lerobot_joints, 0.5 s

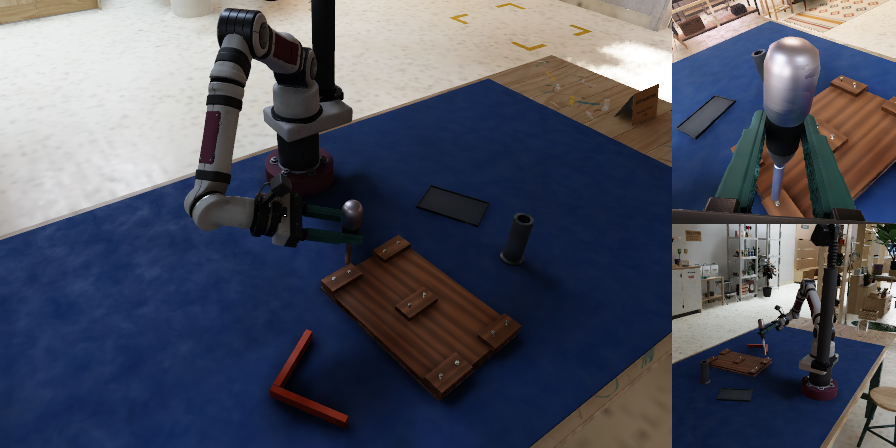R joints 47 52 87 26 110 22, 407 -125 179, 38 87 -32, 81 -48 -33, 29. Camera 923 -510 741, -63 42 -65, 55 83 1
{"j1.pos": 47.0, "j2.pos": 52.2, "j3.pos": 87.3, "j4.pos": 25.5, "j5.pos": 109.7, "j6.pos": 21.8, "grip.pos": 36}

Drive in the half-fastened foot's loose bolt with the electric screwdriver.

{"j1.pos": 51.7, "j2.pos": 45.2, "j3.pos": 98.3, "j4.pos": 27.7, "j5.pos": 105.6, "j6.pos": 2.2, "grip.pos": 0}
